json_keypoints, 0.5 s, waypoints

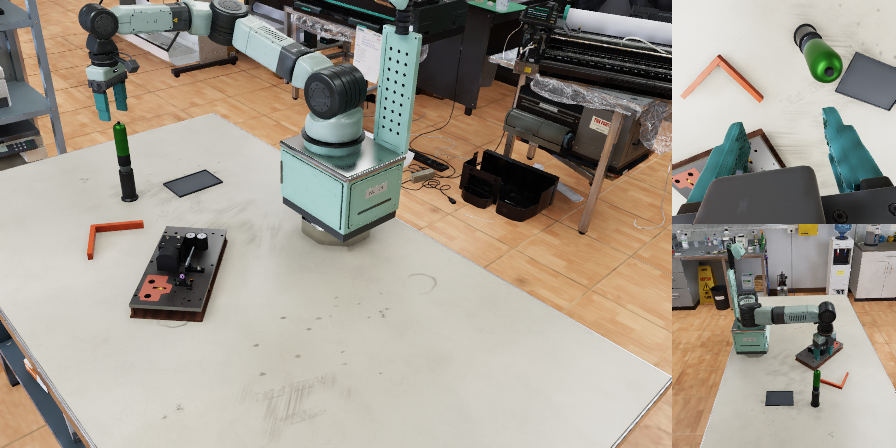R 393 -430 290, 0 2 -100, -86 -51 -1, 63. Camera 1001 1020 933, -59 -60 -54, -74 68 5
{"arm": {"points": [393.2, -432.8, 409.7, 428.7, -409.0, 290.1, 357.2, -451.3, 289.3]}}

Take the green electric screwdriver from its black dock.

{"arm": {"points": [367.3, -473.3, 402.1, 390.0, -436.7, 282.1, 343.5, -509.1, 282.1]}}
